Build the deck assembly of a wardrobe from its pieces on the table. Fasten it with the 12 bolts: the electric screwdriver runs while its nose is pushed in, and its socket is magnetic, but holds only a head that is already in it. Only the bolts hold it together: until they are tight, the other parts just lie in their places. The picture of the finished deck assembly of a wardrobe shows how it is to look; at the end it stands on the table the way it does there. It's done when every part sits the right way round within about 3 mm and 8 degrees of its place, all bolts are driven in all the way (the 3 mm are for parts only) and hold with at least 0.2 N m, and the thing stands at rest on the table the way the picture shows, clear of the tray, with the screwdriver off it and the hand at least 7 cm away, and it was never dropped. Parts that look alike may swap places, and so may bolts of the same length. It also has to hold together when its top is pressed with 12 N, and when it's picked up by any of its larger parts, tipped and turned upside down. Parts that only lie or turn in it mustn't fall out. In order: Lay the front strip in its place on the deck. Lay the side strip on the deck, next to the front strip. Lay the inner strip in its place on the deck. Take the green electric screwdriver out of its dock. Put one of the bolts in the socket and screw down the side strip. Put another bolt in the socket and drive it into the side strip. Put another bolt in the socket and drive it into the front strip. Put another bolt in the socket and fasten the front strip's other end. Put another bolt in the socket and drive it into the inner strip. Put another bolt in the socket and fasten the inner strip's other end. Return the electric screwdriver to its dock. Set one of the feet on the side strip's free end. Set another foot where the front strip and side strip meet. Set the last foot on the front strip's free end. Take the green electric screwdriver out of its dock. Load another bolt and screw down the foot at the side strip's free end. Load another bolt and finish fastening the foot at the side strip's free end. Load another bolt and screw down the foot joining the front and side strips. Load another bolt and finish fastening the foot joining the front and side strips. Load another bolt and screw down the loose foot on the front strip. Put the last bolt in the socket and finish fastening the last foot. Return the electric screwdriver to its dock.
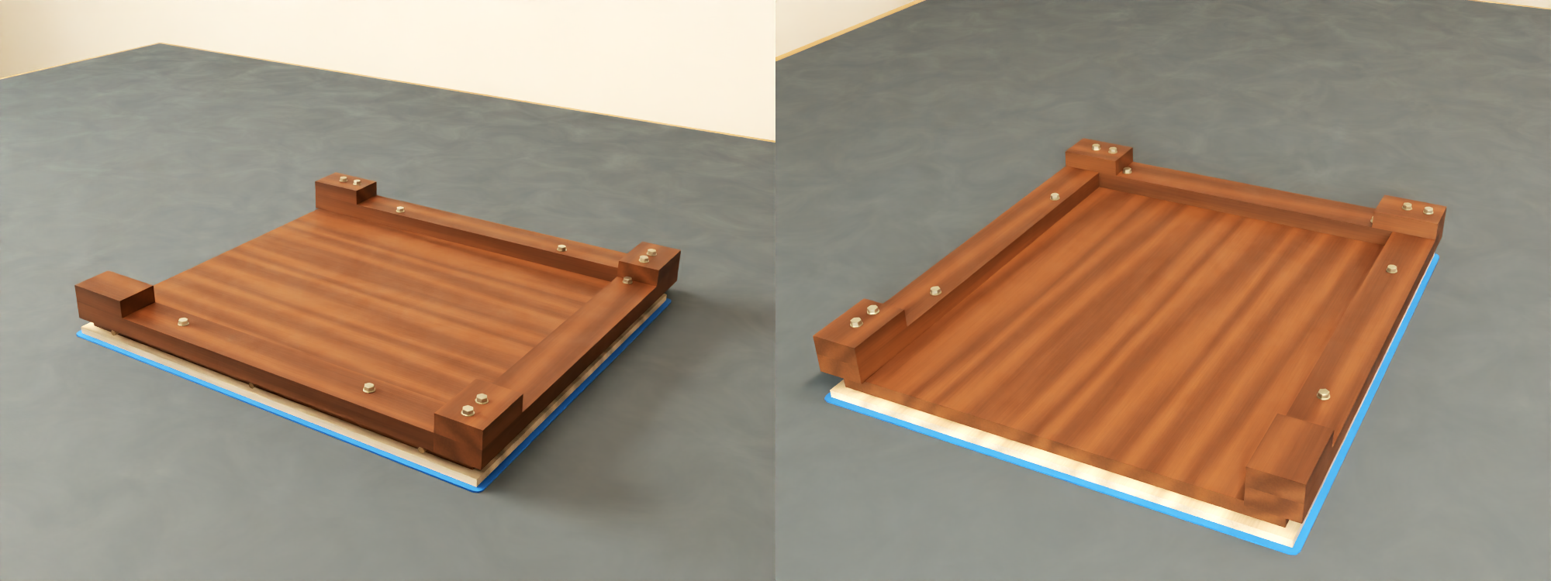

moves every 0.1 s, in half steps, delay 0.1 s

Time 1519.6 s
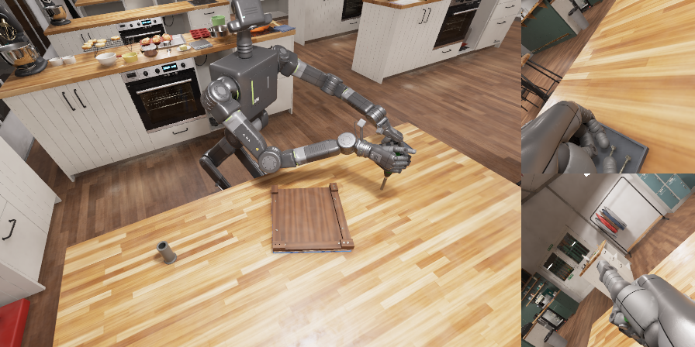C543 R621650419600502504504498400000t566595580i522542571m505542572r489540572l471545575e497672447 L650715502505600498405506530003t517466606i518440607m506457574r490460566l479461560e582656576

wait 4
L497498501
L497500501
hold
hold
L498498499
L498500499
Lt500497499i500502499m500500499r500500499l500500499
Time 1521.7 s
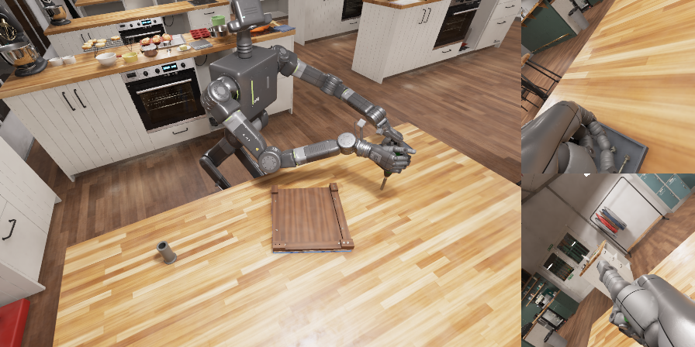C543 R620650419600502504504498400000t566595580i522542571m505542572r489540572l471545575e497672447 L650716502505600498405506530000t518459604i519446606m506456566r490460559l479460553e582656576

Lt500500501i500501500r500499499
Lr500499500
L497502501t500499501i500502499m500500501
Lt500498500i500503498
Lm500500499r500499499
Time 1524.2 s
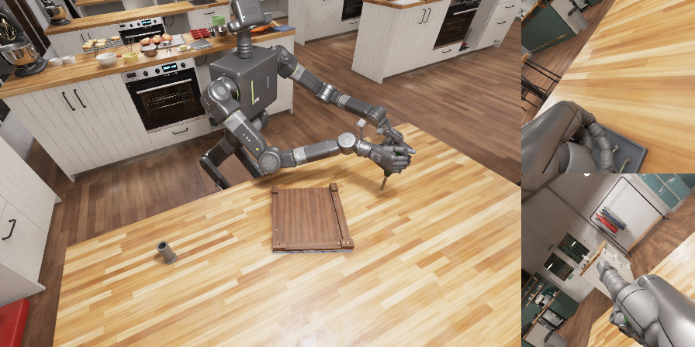C543 R621650419600502504504498400000t566595580i522542571m505542572r489540572l471545575e497672448 L650716501505600497405506530000t518457605i519447607m507455563r490457556l478458551e576666572

hold
hold
Li501506497
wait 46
R493492501 L495494497
R487484505 L491486496497502501500
R473470510500504500500 L481478489494502504500
R459456517500506500500 L472468485488504508500
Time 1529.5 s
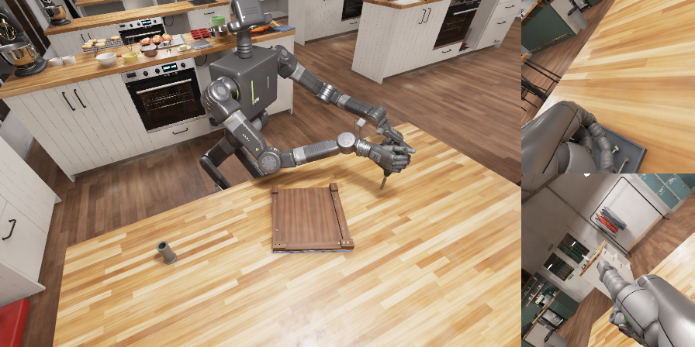C543 R620649419600502504504498400000t566595580i522542571m505542572r489540572l471545575e496672447 L650715501504600497405505530000t518457605i519447607m507455563r490457556l478458551e576666572

R445442523499506502500 L458464476481506513500
R435432527499506502500 L450460470477508516500e500498520
R429422529500508500500 L441460462473510521500
R427418530500510500500 L435462455470512522500
R425416529500510500500 L430466455467512524500
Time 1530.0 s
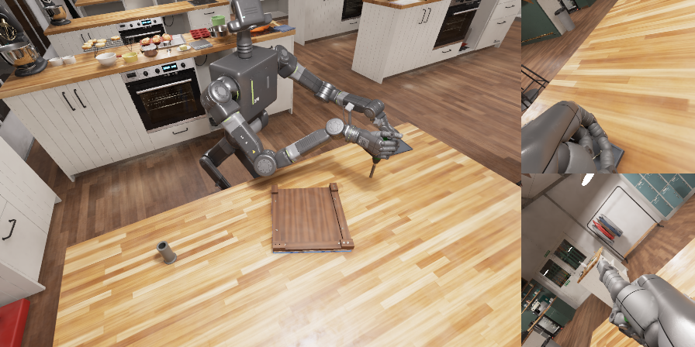C543 R607636425600502499499498400000t566595580i522542571m505542572r489539572l471545575e492675446 L640707495493598482406500534000t518457605i519447607m507455563r490457556l478458550e575666577

R424414531500510500500 L429466454467512524500
R424414531502508501500 L429466454467512524500
R423414533500508500500 L428464451467512524500
R426418532500508500500 L430466452467512524500
R429420531500510500500 L426468451467512524500
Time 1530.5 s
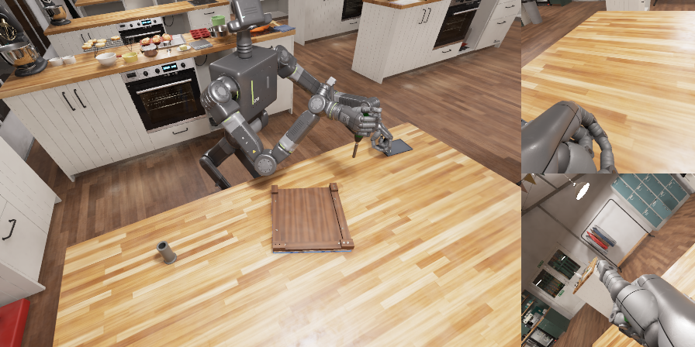C543 R590617432600502491491498400000t566595580i522542571m505542572r489539571l471545575e493675447 L623699483472586458411493544000t518457605i519447607m507455563r490457556l478458550e572670579

R437428526499508502500 L428468451465512524500
R448438522499508502500e530468492 L428466451467512524500
R460454515e522468477 L426466451467512524500
R472466509500504500500e514470474 L425468452467512524500
R483480503 L422468453467512524500
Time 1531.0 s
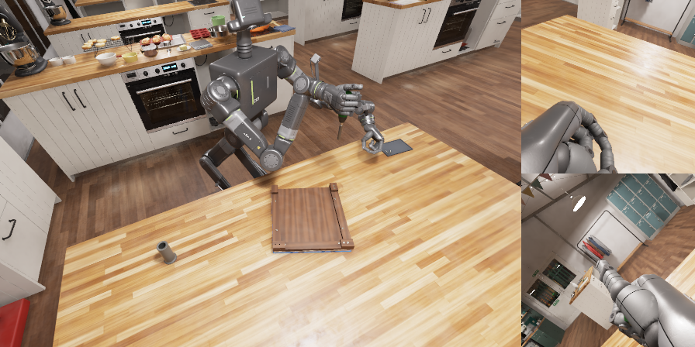C543 R576602438599502485485498401000t566595580i522542571m505542572r489539571l471545575e499669447 L605691471452565441418489556000t518457605i519447607m507455563r490457556l478458550e566676577

L424466454467512524500
L427468453468512523500
L428472451467512524500
R497498501502500501500 L427472449465512524500
L425472448467512524500
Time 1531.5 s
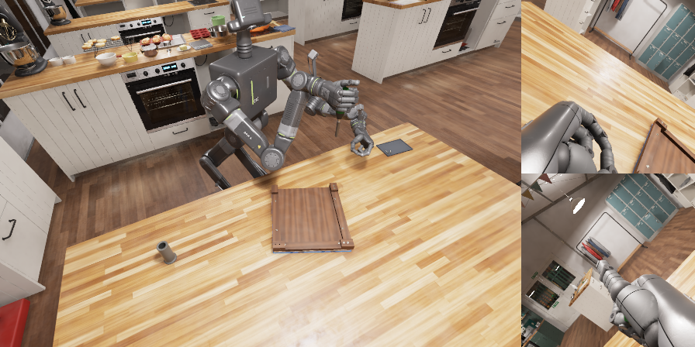C543 R575600439599502484484498401000t566595580i522542571m505542572r489539571l471545575e500667445 L587683459435536433426490566000t518457605i519447607m507455563r490457556l478458550e558683571

L425470448467512524500
L425470448467512524500e460520457
L427468449468512523500e471512462
L429468450468510521500e480506467
L437472456474510519500
